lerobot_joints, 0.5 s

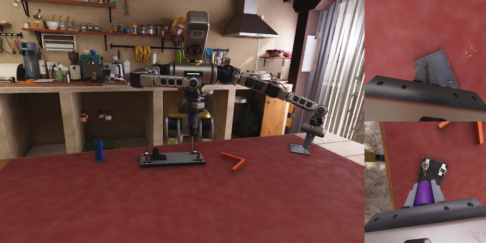R joints 87 19 -89 94 -93 90 -50, 430 -26 936, 0 0 -100, 82 57 0, 30. L joints 43 68 -50 32 109 -80 -107, 383 615 805, 20 -36 -91, -87 -50 0, 7. Torso joints 405. Base. Camera 1499 -140 1274, -96 6 -29, 5 100 3
{"right_j1.pos": 87.2, "right_j2.pos": 18.9, "right_j3.pos": -89.1, "right_j4.pos": 94.3, "right_j5.pos": -92.9, "right_j6.pos": 90.3, "right_j7.pos": -49.5, "right_grip.pos": 27, "left_j1.pos": 43.0, "left_j2.pos": 67.9, "left_j3.pos": -49.9, "left_j4.pos": 31.9, "left_j5.pos": 109.4, "left_j6.pos": -80.2, "left_j7.pos": -107.1, "left_grip.pos": 6, "t1.pos": 405.3, "forward.pos": 0.0, "left.pos": 0.0, "turn_left.pos": 0.0}

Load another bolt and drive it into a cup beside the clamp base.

{"right_j1.pos": 87.0, "right_j2.pos": 18.9, "right_j3.pos": -89.3, "right_j4.pos": 94.4, "right_j5.pos": -93.1, "right_j6.pos": 90.1, "right_j7.pos": -49.3, "right_grip.pos": 0, "left_j1.pos": 39.4, "left_j2.pos": 68.2, "left_j3.pos": -48.9, "left_j4.pos": 33.5, "left_j5.pos": 111.4, "left_j6.pos": -76.5, "left_j7.pos": -103.5, "left_grip.pos": 9, "t1.pos": 405.3, "forward.pos": -0.2, "left.pos": 0.0, "turn_left.pos": 0.0}
